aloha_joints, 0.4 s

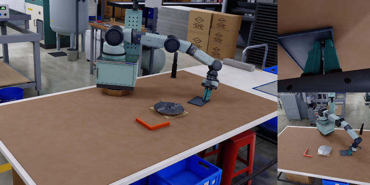R joints -94 88 1 31 -20 74 131, 25 597 20, 33 -18 -93, 48 87 0, 9. Camera 1976 261 739, -94 -5 -35, -8 99 7
[-1.639, 1.545, 0.018, 0.533, -0.349, 1.293, 2.285, 0.10]

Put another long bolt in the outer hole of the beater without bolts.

[-1.639, 1.546, 0.018, 0.532, -0.349, 1.292, 2.285, 0.00]
